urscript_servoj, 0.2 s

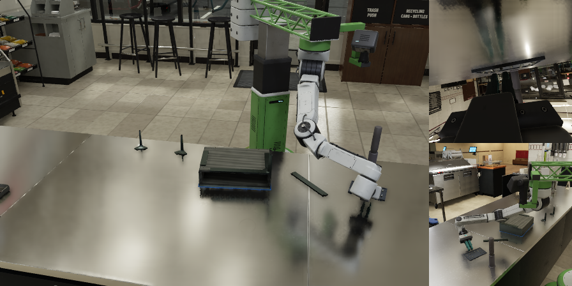R joints 37 58 -71 61 110 -106 79, 823 29 33, -53 66 -53, -78 -63 0, 11. Torso joints 375. Base. Camera 1940 -1019 965, -85 28 -45, 32 95 -1
servoj([0.6417, 1.0180, -1.2380, 1.0712, 1.9156, -1.8547, 1.3767])
rq_move(225)
set_torso([0.375])
set_base([0.000, 0.000, 0.0000])

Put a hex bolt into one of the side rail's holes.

servoj([0.6716, 0.9898, -1.2521, 1.1351, 1.9060, -1.8376, 1.4049])
set_base([0.000, 0.000, 0.0001])
